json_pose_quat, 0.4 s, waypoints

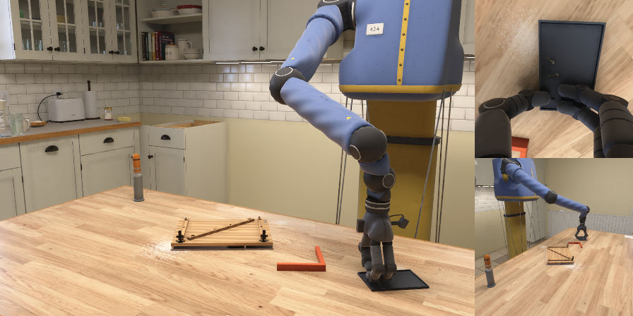R 765 144 9, 0 0 -100, 80 60 0, 12, tips 0 -18 158, 15 16 160, -15 16 160. Base. Camera 1838 407 523, -83 -53 -19, -54 84 0
{"arm": {"position": [0.765, 0.144, 0.009], "rotation": [0.001, 0.445, 0.895, -0.002], "gripper": 0.012, "thumb": [0.000, -0.018, 0.158], "index": [0.015, 0.016, 0.160], "middle": [-0.015, 0.016, 0.160]}, "base": [0.000, 0.000, 0.000]}

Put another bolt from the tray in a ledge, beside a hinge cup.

{"arm": {"position": [0.764, 0.143, 0.009], "thumb": [0.000, -0.018, 0.159], "middle": [-0.015, 0.016, 0.159]}}
